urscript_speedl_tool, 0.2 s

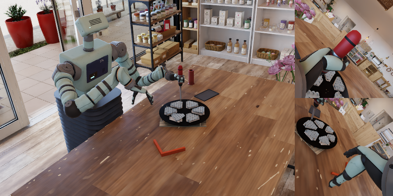R -82 790 1396, 1 100 0, 100 -1 -3, 81, tips 13 -11 103, 18 87 105, 3 89 105. L 149 805 1647, 6 0 -100, -99 -8 -6, 0, tips 29 -53 86, 17 -30 58, 4 -30 57. Base. Camera 1007, -3 48 88, 100 7 0

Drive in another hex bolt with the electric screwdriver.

speedl(in_tool([0.000, 0.000, 0.000, 0.00, 0.00, 0.00]), a=5) # right
rq_move(0) # right
set_thumb([0.000, 0.000, 0.000]) # right
set_index([0.000, 0.000, 0.000]) # right
set_middle([0.000, 0.000, 0.000]) # right
speedl(in_tool([-0.019, -0.008, -0.004, 0.00, 0.00, 0.00]), a=5) # left
rq_move(255) # left
set_thumb([0.000, 0.000, 0.000]) # left
set_index([0.000, 0.000, 0.000]) # left
set_middle([0.000, 0.000, 0.000]) # left
set_base([0.000, 0.000, 0.00])
